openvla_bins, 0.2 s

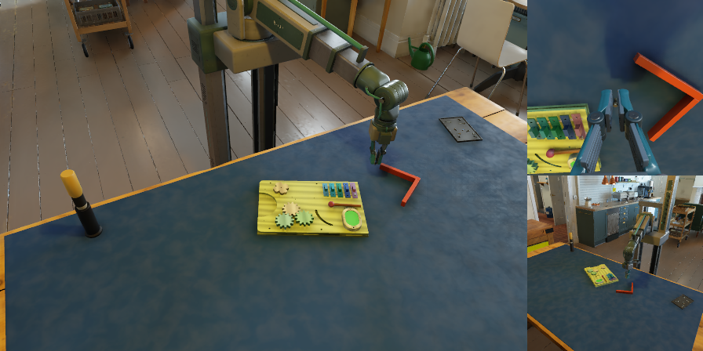R 355 -54 1243, 1 74 67, 100 3 -5, 6. Base. Camera 872, 0 -74 -67

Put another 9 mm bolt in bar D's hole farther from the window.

102 141 114 109 126 127 19 128 128 128
